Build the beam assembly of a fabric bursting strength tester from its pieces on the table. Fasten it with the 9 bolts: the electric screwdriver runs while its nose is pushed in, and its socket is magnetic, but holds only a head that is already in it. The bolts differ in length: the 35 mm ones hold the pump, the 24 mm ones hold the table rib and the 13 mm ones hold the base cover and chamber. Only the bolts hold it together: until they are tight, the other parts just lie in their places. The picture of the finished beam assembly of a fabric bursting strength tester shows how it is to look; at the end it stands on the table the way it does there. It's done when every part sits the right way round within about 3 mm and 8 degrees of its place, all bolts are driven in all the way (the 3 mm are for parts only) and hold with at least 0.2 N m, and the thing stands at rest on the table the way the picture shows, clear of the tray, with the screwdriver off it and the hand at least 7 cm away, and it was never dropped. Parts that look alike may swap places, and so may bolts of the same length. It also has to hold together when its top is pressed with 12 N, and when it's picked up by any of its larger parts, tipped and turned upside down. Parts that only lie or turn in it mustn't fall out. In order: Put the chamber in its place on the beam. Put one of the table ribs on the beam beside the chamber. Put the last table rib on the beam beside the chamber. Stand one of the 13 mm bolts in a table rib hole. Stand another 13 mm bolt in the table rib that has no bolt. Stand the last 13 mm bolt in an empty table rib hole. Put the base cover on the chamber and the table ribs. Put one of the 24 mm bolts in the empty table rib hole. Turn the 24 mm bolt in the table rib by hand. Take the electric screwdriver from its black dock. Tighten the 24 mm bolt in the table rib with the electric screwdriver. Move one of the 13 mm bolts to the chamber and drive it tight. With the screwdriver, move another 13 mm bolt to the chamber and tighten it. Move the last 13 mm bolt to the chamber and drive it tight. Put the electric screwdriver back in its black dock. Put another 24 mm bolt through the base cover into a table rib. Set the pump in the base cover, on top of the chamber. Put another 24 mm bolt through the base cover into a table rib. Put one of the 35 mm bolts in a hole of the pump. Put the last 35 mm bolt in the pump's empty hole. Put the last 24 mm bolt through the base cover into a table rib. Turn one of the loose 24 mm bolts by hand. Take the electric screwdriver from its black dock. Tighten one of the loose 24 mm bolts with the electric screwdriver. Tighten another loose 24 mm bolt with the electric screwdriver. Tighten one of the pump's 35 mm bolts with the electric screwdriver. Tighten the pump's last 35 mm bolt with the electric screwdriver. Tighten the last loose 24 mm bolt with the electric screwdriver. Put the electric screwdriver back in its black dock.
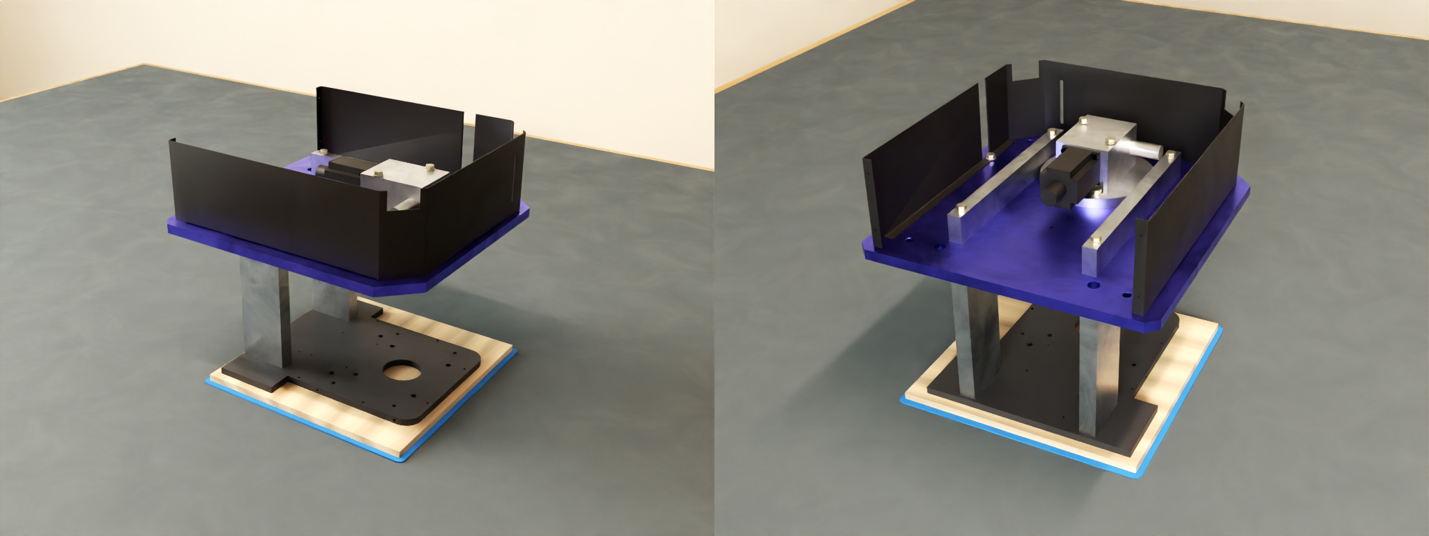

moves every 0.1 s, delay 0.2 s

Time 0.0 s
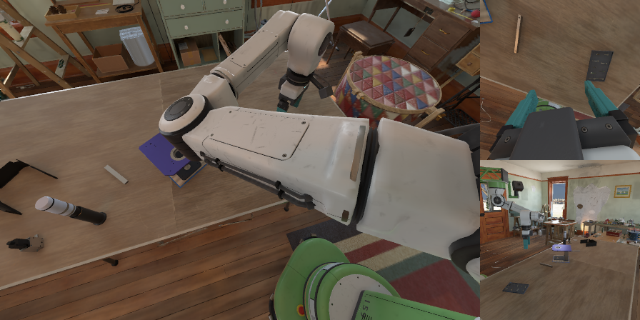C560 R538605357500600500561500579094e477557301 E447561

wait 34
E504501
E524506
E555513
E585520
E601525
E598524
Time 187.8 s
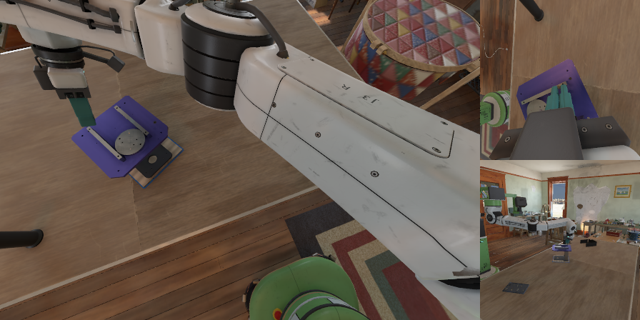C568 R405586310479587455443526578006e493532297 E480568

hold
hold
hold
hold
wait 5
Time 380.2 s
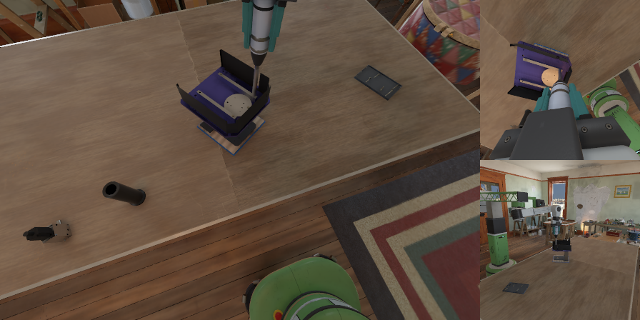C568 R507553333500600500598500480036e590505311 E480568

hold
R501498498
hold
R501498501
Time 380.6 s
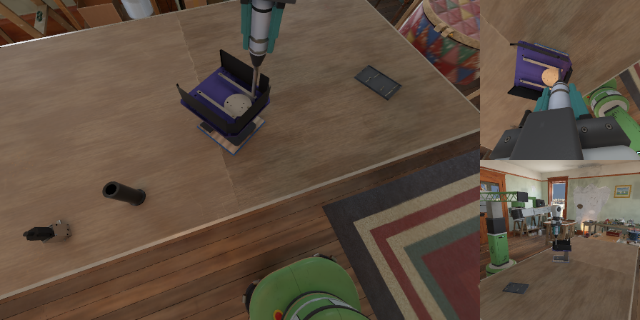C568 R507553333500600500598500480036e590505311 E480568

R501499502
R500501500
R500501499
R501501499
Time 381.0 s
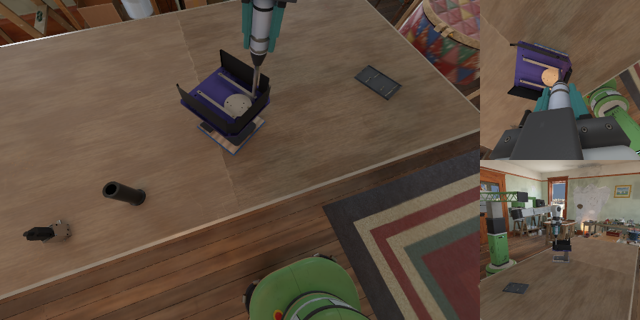C568 R507553333500600500598500480036e590505311 E480568

hold
hold
R501502500
hold
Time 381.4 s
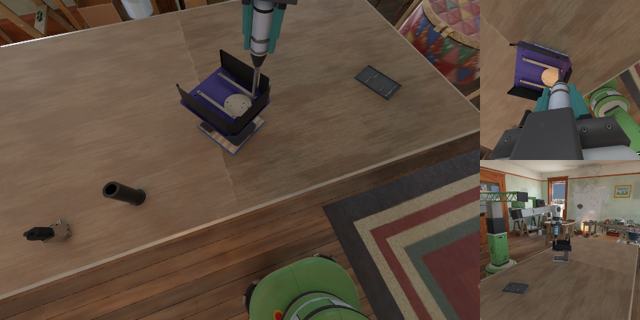C568 R507553333499600500598501480036e591505311 E480568

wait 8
R501500500
R501496500e500494500
R500489501
R497479501
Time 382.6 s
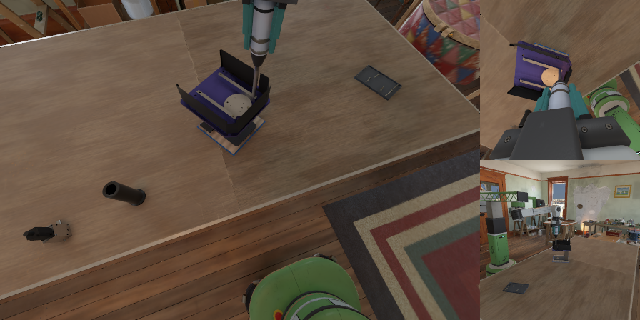C568 R507554333499600500598501480036e591505311 E480568

R488476499
R472481495
R461493493
R464507494e468499509
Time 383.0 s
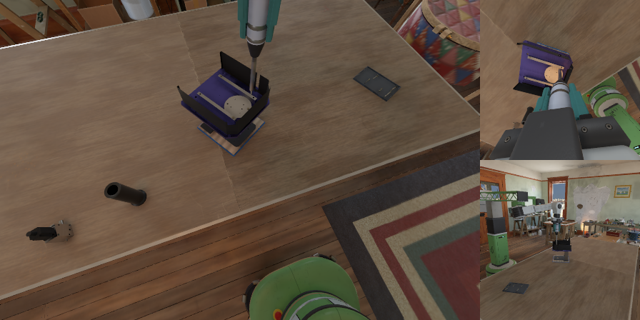C568 R499546332500600500598500480036e585501313 E480568

R474514497
R487514499
R496510499
R500506499
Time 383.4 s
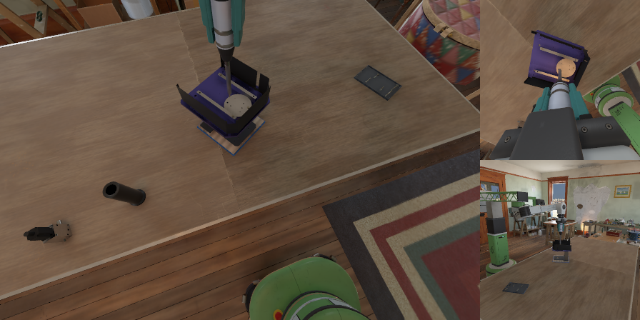C568 R490550331500600500598500480036e575501316 E480568

R500503500
R500501500
hold
hold
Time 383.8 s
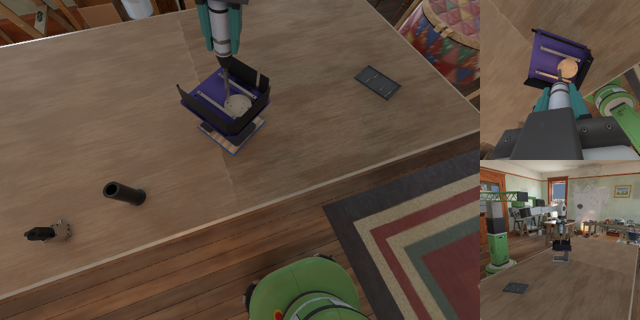C568 R490552331500600500598500480036e575503316 E480568

hold
hold
hold
hold
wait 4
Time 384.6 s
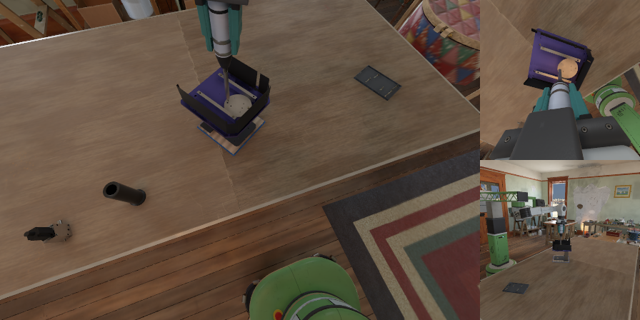C568 R490552331500600500598500480036e575503316 E480568

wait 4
R500499499
hold
R500500499
R500501499
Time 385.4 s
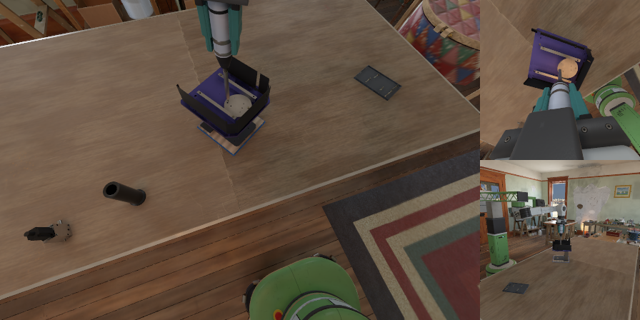C568 R490553331500600500598500480036e575503316 E480568

R500502499
hold
R500501500
hold
hold
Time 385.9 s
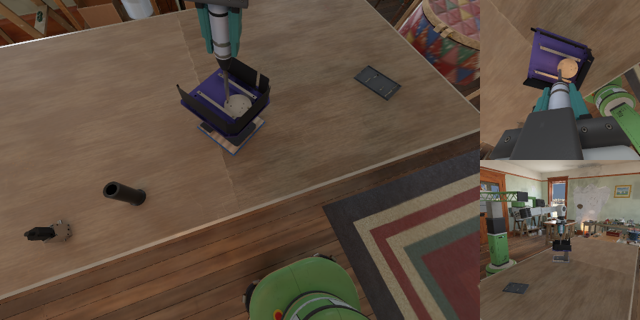C568 R490553331500600500598500480036e575503316 E480568

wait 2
R500500499
R500498499
R500497500
R500497500
hold
R500500500
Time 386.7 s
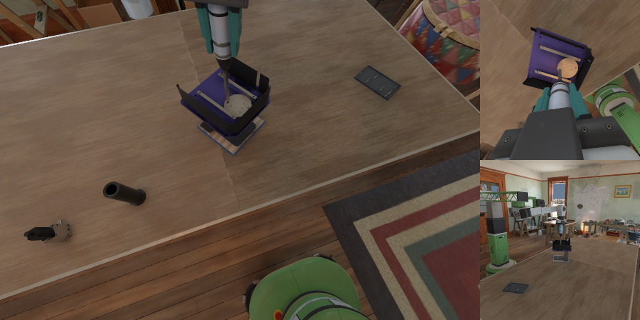C568 R490553330500600500598500480036e575503316 E480568

R500501500
R500502500
R500501500
hold
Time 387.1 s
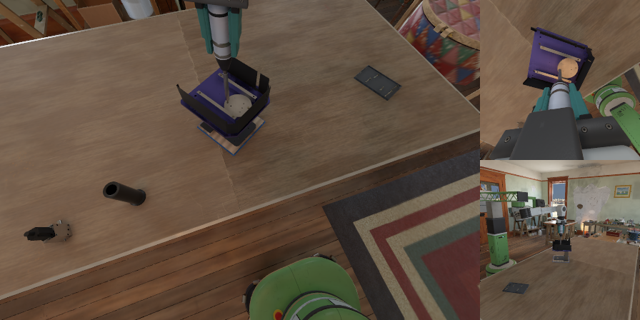C568 R490554331500600500598500480036e575504316 E480568

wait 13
R500499500
R500500500
R500501500
R500502500
R499502499
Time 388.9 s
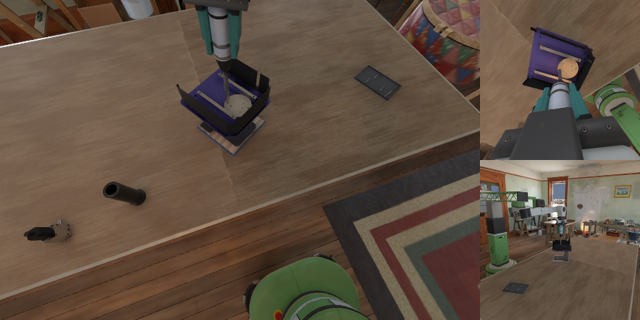C568 R490554331500600500598500480036e575504316 E480568

hold
hold
hold
R500499499
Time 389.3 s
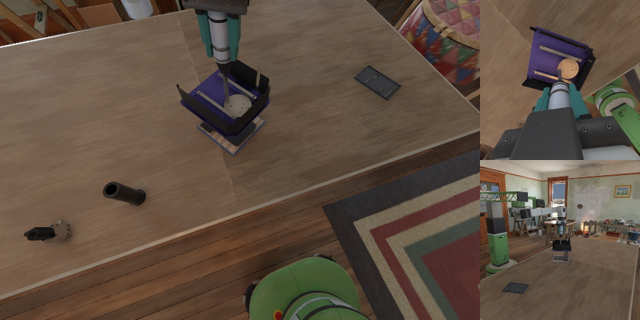C568 R489555330500600500598500480036e574504317 E480568

R501499499
R502499499
hold
R501499500
R501499500
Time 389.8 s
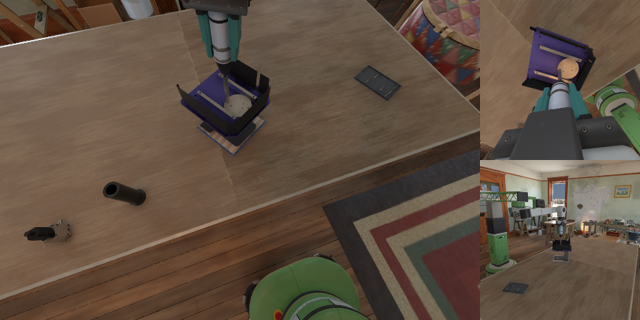C568 R490555330499600500598501480036e575505316 E480568

R501499501
R500499501
R499499501
hold
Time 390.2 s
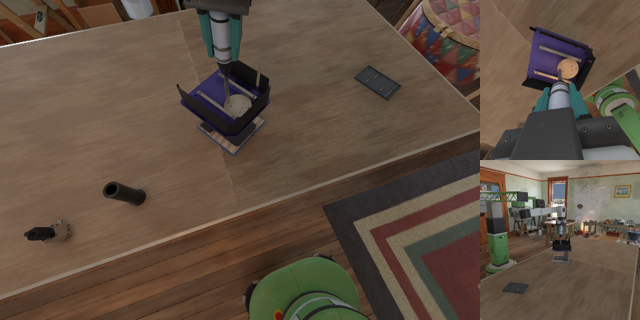C568 R490555331499600500598501480036e575505316 E480568

R499498500
R499499500
R499499499
R501499499
